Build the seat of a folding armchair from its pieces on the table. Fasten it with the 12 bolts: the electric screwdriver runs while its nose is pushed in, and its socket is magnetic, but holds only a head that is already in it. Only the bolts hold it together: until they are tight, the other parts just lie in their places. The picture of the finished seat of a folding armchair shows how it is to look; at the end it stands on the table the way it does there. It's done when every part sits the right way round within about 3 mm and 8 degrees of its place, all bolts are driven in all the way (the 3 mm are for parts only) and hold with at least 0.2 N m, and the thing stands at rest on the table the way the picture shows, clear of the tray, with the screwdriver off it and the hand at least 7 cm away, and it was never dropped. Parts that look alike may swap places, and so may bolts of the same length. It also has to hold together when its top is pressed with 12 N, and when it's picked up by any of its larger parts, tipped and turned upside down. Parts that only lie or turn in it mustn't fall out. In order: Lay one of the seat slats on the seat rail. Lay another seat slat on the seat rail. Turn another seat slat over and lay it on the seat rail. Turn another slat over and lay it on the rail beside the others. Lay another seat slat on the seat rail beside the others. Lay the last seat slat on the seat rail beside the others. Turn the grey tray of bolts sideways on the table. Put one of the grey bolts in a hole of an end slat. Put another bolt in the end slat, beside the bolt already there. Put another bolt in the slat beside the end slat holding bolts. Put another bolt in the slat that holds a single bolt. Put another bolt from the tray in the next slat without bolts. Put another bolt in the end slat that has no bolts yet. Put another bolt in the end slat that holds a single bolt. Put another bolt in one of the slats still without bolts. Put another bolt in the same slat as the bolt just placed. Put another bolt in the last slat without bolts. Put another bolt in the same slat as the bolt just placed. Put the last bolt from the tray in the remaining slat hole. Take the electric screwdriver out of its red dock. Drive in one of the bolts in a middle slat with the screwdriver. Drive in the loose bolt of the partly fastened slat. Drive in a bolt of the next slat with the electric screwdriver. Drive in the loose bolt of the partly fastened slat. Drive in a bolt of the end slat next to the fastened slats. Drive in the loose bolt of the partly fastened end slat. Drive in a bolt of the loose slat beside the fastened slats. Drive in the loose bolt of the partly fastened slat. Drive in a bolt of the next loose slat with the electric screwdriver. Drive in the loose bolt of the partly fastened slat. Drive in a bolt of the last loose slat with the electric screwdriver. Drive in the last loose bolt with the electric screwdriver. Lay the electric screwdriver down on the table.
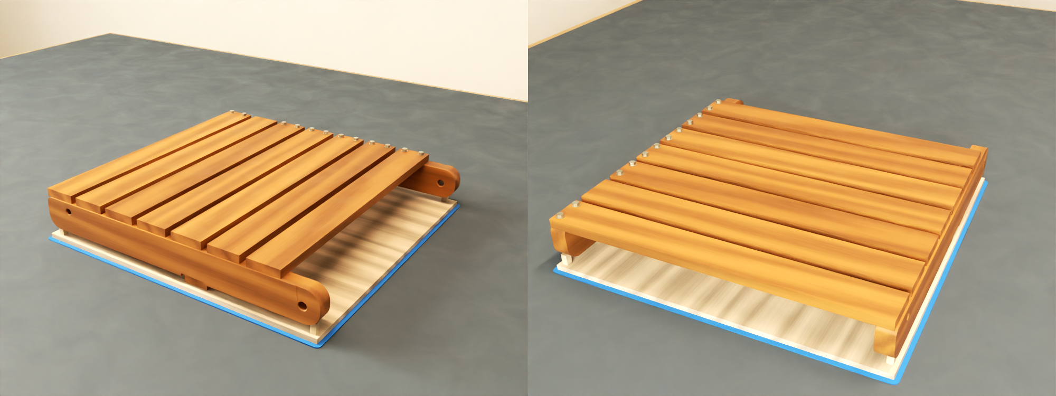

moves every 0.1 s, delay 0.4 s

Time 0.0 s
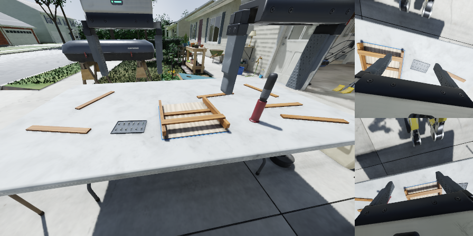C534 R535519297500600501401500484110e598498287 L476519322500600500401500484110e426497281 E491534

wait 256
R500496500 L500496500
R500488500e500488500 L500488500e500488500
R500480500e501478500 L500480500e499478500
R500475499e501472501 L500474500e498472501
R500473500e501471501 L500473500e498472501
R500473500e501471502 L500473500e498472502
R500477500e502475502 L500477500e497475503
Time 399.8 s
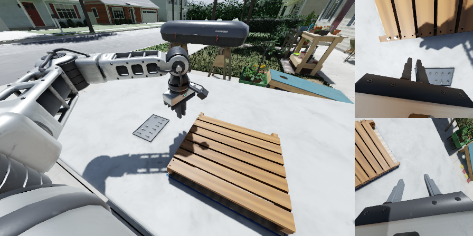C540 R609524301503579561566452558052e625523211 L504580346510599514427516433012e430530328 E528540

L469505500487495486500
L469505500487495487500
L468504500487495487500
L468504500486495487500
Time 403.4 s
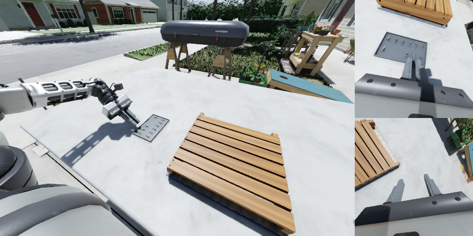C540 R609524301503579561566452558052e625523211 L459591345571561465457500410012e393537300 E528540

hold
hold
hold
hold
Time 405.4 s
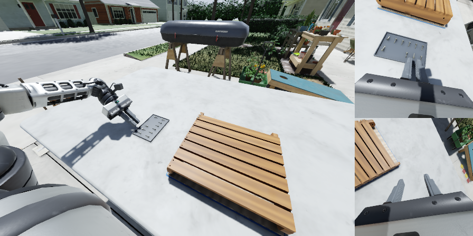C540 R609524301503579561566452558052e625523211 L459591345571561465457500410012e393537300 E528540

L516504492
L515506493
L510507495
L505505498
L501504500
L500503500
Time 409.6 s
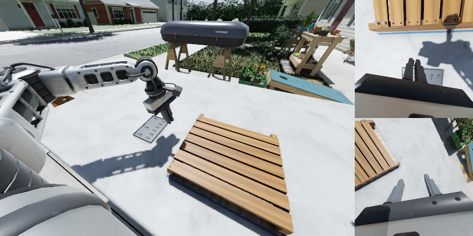C540 R609526301503579561566452558052e625523211 L496584342527596501435519426006e411535318 E528540

L526492500509506516500
L526492501509506515500
L525493501509506515500
L524493500508505514500
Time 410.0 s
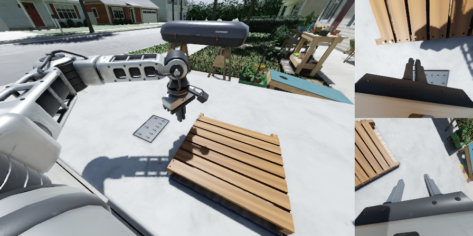C540 R609524301503579561566452558052e625522211 L507580342506599516426515435006e429530327 E528540

L518501499506504511500
L511511500504503507500
L504513501
hold
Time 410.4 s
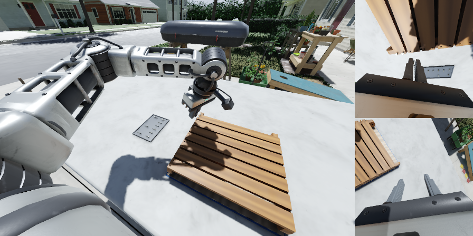C540 R609524301503579561566452558052e625523211 L518576342485595529418505443006e451524331 E528540

L500502500
hold
hold
hold
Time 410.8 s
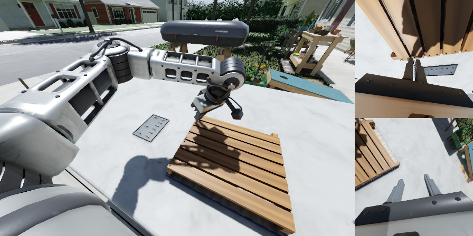C540 R609524301503579561566452558052e625523211 L522580342478591534416500446006e462524330 E528540

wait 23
L500502499
hold
L500502499
L501502500
hold
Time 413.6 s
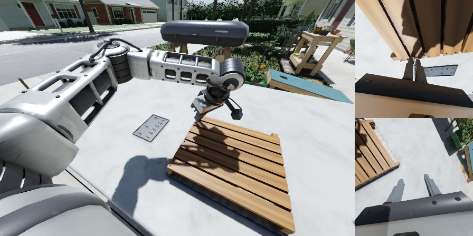C540 R609524301503579561566452558052e625523211 L522580342478592534416500446006e462524330 E528540

L500502500
hold
L499502500
L500502500
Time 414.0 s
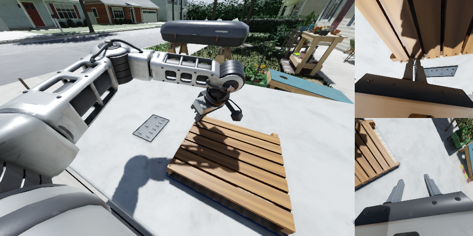C540 R609524301503579561566452558052e625523211 L522581342478592534416500446006e463525330 E528540

L500503500
L500503500
hold
hold
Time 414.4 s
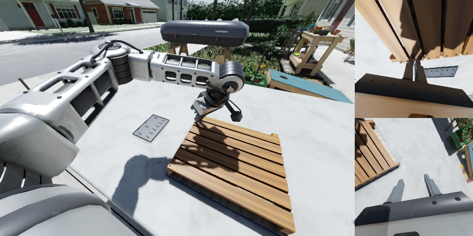C540 R609524301503579561566452558052e625523211 L522581342478592534416500446006e463525330 E528540

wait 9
L500501500500500500514
L500501500500500500503
L500498500
L501491500
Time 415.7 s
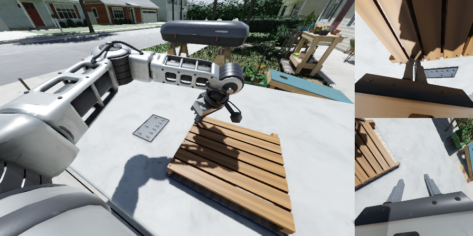C540 R609524301503579561566452558052e625523211 L522582342478592534416500446006e463525330 E528540

L498486501500499499500
L492487503497498495500
L484492507494497491504
L478499510492496487500
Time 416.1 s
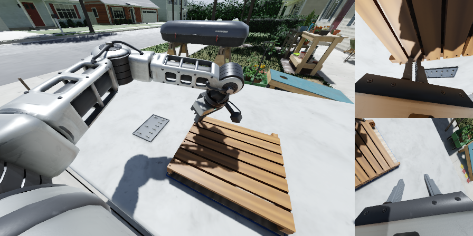C540 R609524301503579561566452558052e625523211 L522582342478592534416500446009e463525330 E528540

L476505511491495485500
L475507512491495484500
L475507511490494484500
L474507511489494485500
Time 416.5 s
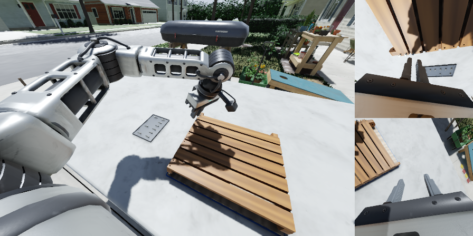C540 R609524301503579561566452558052e625523211 L518577344486595528418505443013e456524331 E528540

L474506512489495486500
L475506512489495486500
L475506512488494485500
L475505512487495486500
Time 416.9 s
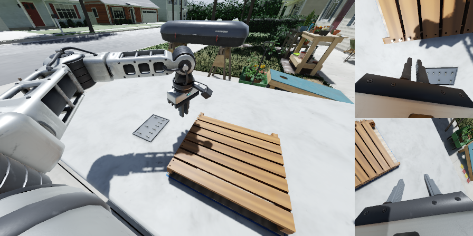C540 R609524301503579561566452558052e625523211 L507580348507599514426514435013e435529329 E528540

L474504512487495487500
L475505511487495487500
L475505511487495487500
L474505511487495487500
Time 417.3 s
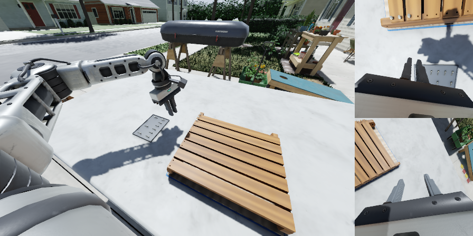C540 R609524301503579561566452558052e625523211 L496582354528596498435517426013e418534323 E528540

L474504511486496488500
L474503511485496488500
L474503512485496488500
L473503512486497489500
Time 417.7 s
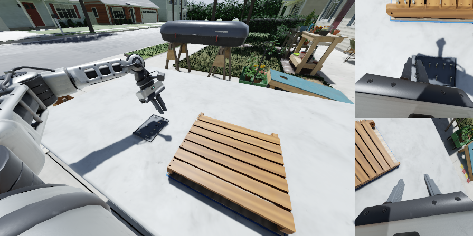C540 R609524301503579561566452558052e625523211 L485584358546587483443514419013e410537317 E528540

L478506510487497490497e509506506
L488514505491498493500
L496517501495499496500
L499511499
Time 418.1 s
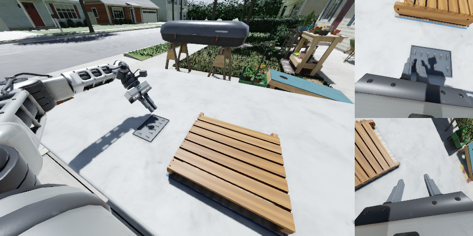C540 R609524301503579561566452558052e625523211 L474585364562572469450506413013e408540316 E528540

hold
hold
hold
hold
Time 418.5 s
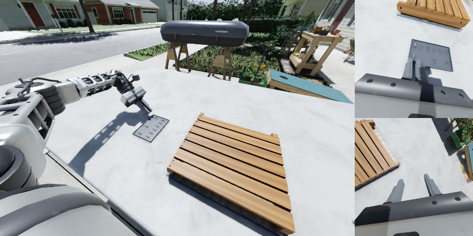C540 R609524301503579561566452558052e625523211 L469591365570561463453500412009e411544317 E528540

hold
hold
hold
hold
